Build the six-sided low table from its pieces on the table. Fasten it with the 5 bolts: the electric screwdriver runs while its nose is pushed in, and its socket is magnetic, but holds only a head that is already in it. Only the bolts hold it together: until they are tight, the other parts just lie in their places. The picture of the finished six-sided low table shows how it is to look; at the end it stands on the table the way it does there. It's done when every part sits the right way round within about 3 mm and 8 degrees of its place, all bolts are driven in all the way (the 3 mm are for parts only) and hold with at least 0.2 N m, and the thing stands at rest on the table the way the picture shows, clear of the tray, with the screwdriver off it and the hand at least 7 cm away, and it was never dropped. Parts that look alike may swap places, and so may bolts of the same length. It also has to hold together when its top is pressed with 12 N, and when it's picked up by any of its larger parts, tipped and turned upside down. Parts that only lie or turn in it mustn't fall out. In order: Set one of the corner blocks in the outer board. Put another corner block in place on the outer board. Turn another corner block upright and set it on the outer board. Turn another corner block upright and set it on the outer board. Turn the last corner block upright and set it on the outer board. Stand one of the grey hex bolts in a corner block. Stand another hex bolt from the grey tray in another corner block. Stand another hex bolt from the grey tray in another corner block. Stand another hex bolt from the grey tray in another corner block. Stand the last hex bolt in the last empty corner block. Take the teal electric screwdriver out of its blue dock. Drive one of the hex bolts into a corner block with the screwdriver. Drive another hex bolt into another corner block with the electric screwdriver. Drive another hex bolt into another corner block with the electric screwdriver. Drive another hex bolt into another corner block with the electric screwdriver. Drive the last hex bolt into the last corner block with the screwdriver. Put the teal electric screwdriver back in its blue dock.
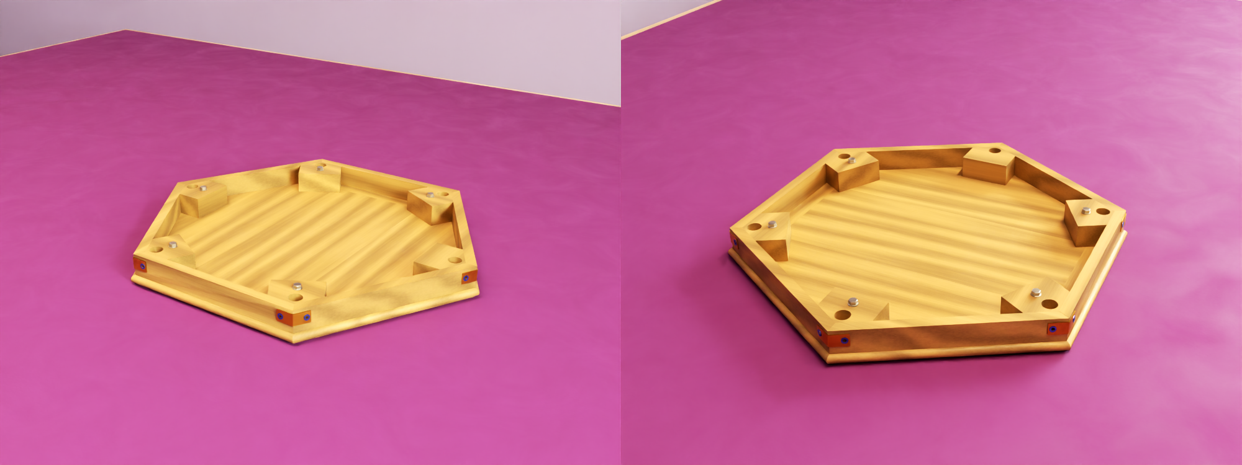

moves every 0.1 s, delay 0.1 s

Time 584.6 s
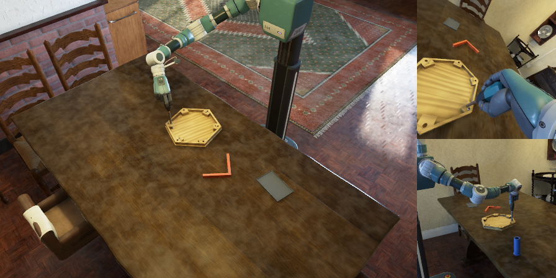C546 R442767570507600496522494403025t515526624i523564625m505567625r490543556l478542551e479720660

R502506502
hold
hold
hold
hold
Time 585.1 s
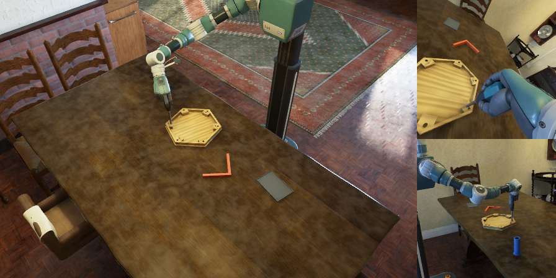C546 R443768570507600496522494403025t515526624i523564625m505567625r490543556l478542551e479720661

hold
hold
hold
R502506501
hold
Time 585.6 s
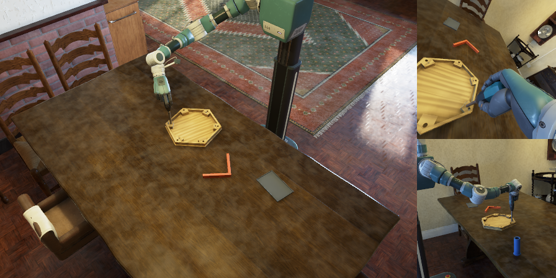C546 R443768570507600496522494403025t515526624i523564625m505567625r490543556l478542551e480720660

hold
hold
hold
hold
hold
